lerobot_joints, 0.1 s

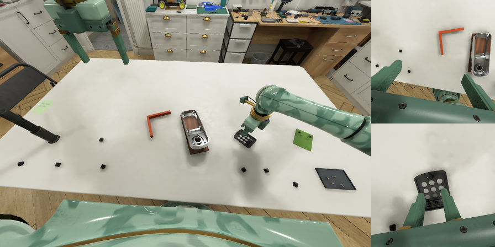R joints 71 50 -78 102 102 -103 -142, 474 -257 814, -2 -2 -100, 72 -70 0, 30. L joints 132 47 -105 95 153 -120 87, 498 263 1123, 0 0 -100, 0 -100 0, 110. Torso joints 286. Base. Camera 159 5 1310, 57 4 -82, 7 -100 0
{"right_j1.pos": 71.0, "right_j2.pos": 49.6, "right_j3.pos": -78.2, "right_j4.pos": 102.4, "right_j5.pos": 102.3, "right_j6.pos": -102.6, "right_j7.pos": -141.8, "right_grip.pos": 27, "left_j1.pos": 131.9, "left_j2.pos": 46.7, "left_j3.pos": -105.2, "left_j4.pos": 94.5, "left_j5.pos": 153.3, "left_j6.pos": -120.0, "left_j7.pos": 87.4, "left_grip.pos": 100, "t1.pos": 286.3, "forward.pos": 0.0, "left.pos": 0.0, "turn_left.pos": 0.0}

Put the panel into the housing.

{"right_j1.pos": 68.7, "right_j2.pos": 48.2, "right_j3.pos": -78.9, "right_j4.pos": 99.7, "right_j5.pos": 99.6, "right_j6.pos": -101.2, "right_j7.pos": -143.1, "right_grip.pos": 27, "left_j1.pos": 131.9, "left_j2.pos": 46.7, "left_j3.pos": -105.2, "left_j4.pos": 94.5, "left_j5.pos": 153.3, "left_j6.pos": -120.1, "left_j7.pos": 87.4, "left_grip.pos": 100, "t1.pos": 286.2, "forward.pos": 0.0, "left.pos": 0.3, "turn_left.pos": 0.0}
